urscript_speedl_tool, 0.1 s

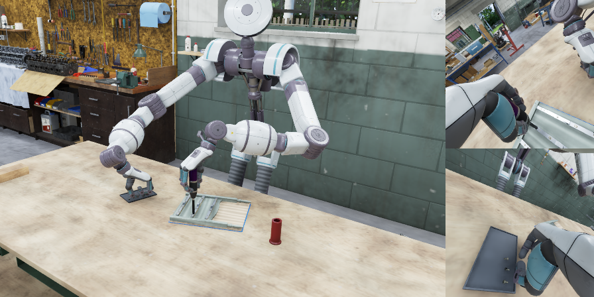R -358 832 1668, 0 100 0, 93 0 37, 0, tips 24 44 133, 27 73 135, 8 54 92. L -108 695 1506, 3 100 1, 72 -3 69, 23, tips 21 -30 153, 34 -72 154, 7 -75 154. Base. Camera 1608, 1 33 94, 100 -3 0

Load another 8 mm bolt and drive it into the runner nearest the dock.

speedl(in_tool([0.000, 0.000, 0.000, 0.00, 0.00, 0.00]), a=5) # right
rq_move(255) # right
set_thumb([0.000, 0.000, 0.000]) # right
set_index([0.000, 0.000, 0.000]) # right
set_middle([0.000, 0.000, 0.000]) # right
speedl(in_tool([0.000, 0.000, 0.000, 0.00, 0.00, 0.00]), a=5) # left
rq_move(239) # left
set_thumb([0.000, 0.000, 0.000]) # left
set_index([0.000, 0.000, 0.000]) # left
set_middle([0.000, 0.000, 0.000]) # left
set_base([0.000, 0.000, 0.00])
